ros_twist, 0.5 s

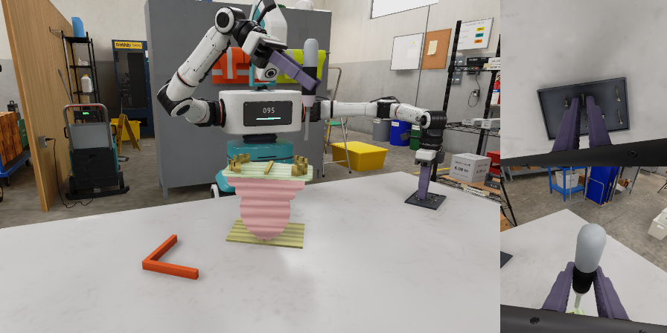R 659 -82 398, 58 59 -56, 71 -71 -1, 32. L 515 437 17, 0 0 -100, -52 85 0, 11. Base. Camera 1328 -427 409, -92 27 -27, 29 96 0

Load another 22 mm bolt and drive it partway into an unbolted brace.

right_twist: {linear: {x: 0.000, y: 0.000, z: 0.000}, angular: {x: 0.00, y: 0.00, z: 0.00}}
right_gripper: {position: 0.000}
left_twist: {linear: {x: 0.001, y: 0.001, z: -0.006}, angular: {x: 0.00, y: 0.00, z: 0.00}}
left_gripper: {position: 0.000}
cmd_vel: {linear: {x: 0.000, y: 0.000}, angular: {z: 0.000}}
